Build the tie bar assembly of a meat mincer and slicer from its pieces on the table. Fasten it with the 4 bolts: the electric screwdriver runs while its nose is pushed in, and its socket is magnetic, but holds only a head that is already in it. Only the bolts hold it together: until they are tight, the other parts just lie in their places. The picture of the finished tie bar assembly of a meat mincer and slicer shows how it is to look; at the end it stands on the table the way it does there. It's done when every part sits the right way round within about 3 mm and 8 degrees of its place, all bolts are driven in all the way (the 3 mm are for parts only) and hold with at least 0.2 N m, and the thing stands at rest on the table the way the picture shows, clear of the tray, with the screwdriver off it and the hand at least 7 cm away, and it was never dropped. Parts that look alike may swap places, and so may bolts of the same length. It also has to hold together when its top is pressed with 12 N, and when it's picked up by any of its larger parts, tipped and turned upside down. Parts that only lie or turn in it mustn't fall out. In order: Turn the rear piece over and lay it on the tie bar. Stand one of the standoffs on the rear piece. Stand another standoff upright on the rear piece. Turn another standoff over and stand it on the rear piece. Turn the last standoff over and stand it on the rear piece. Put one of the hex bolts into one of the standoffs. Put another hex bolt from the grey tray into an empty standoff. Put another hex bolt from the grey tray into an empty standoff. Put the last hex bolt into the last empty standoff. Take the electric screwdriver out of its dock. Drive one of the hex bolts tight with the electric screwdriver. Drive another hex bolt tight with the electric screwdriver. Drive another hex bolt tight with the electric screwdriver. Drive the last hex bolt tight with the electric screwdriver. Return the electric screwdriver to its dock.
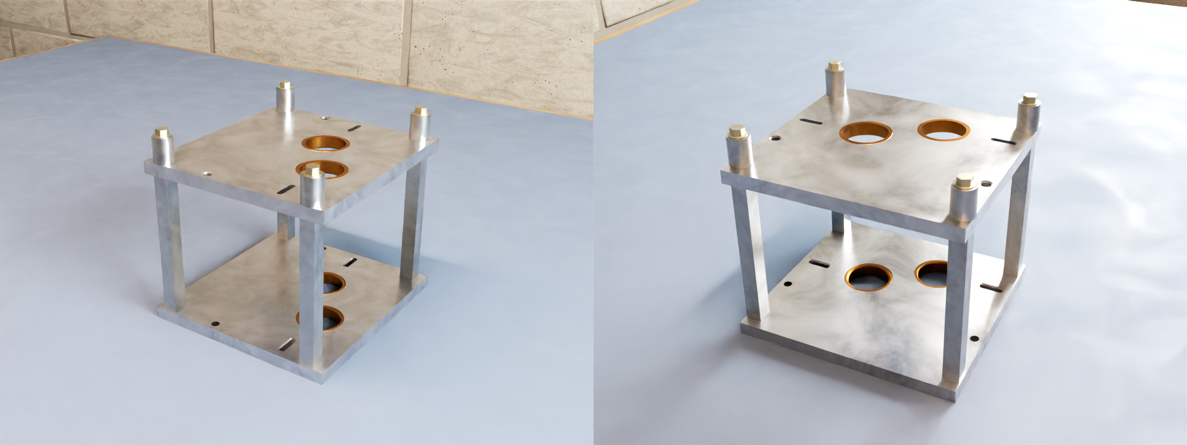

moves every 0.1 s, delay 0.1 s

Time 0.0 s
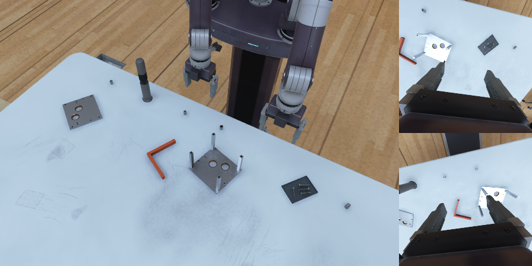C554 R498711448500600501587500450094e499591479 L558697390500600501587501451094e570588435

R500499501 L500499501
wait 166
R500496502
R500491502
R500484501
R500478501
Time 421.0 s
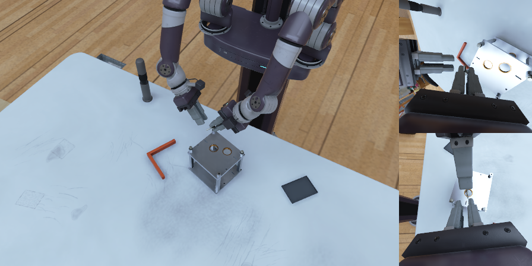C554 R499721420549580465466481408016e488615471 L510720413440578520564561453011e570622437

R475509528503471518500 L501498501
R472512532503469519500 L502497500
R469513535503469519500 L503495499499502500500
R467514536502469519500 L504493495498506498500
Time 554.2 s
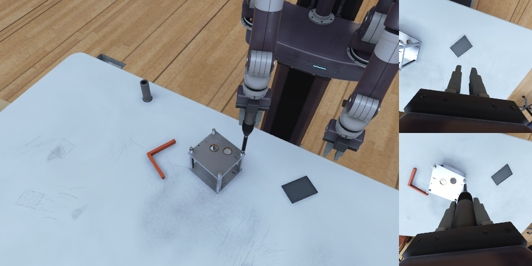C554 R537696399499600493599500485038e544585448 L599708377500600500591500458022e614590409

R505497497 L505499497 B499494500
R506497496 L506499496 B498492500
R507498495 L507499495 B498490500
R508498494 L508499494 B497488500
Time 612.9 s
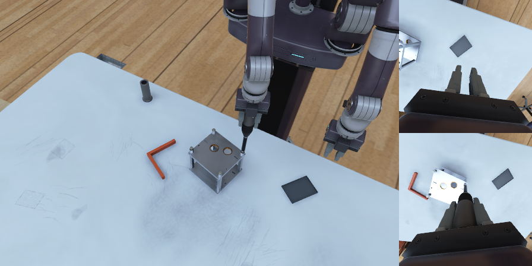C554 R537700401500600498599499485038e536594452 L600708377500600500591500458022e608592416

hold
R500499502
R500499502
hold
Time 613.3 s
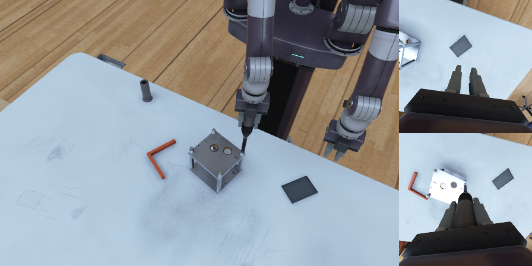C554 R536700401500600498599499485038e536594452 L600708377500600500591500458022e608592416

hold
hold
R500498501
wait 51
R499499501
hold
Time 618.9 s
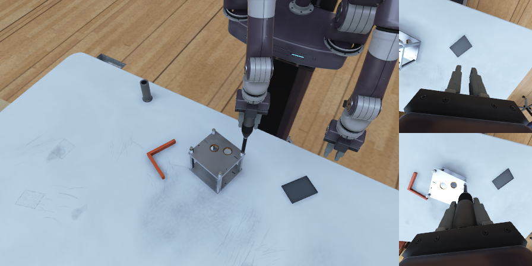C554 R536701401500600498599499485038e536594452 L600708377500600500591500458022e608592416

R500500501
hold
R500501502
R499500502500500500500
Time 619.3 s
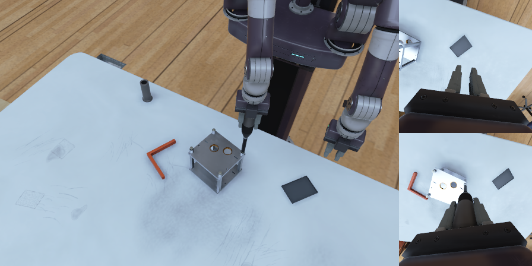C554 R537701400500600498599499485038e536594452 L600708377500600500591500458022e608592416

hold
hold
R500499502
hold
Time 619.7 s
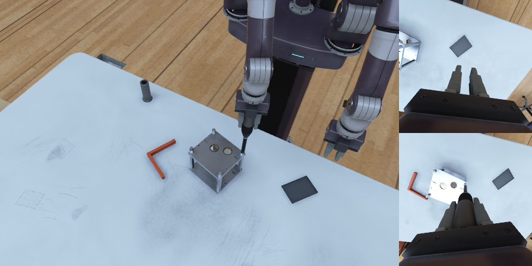C554 R536701400500600498599499485038e536594452 L600708377500600500591500458022e608593415

hold
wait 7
R499499501500502500500
R499499501500509500500
R500499502500516500500
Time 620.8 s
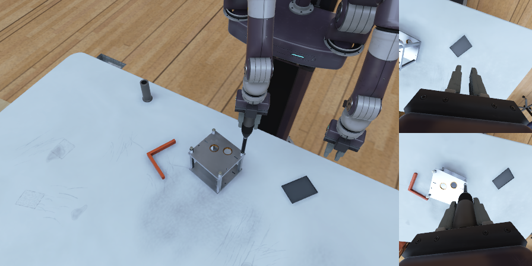C554 R536701400500600498598499482038e536594452 L600708377500600500591500458022e608592416

R500499502500519500500
R500499502500519500500
R500499501500518500500
R500499501500518500500
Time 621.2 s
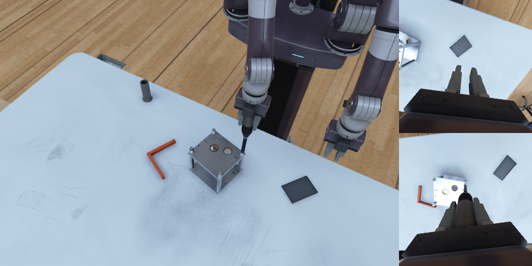C554 R537701401500600499588500453038e536594452 L600708377500600500591500458022e608592416

R499499501500518500500
R499499502499518500500
R500498502499519500500
R500499502500518501500
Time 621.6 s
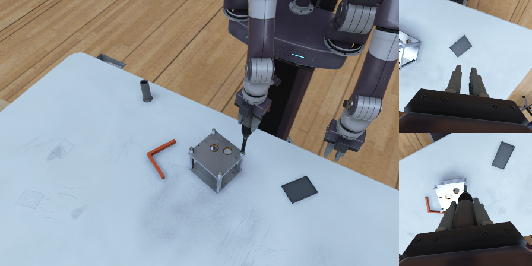C554 R536701401499600499574500433038e536594451 L600708377500600500591500458022e608592416

R500499501500518500500
R499499501500519500500
R499498501500518500500
R500498502500518500500
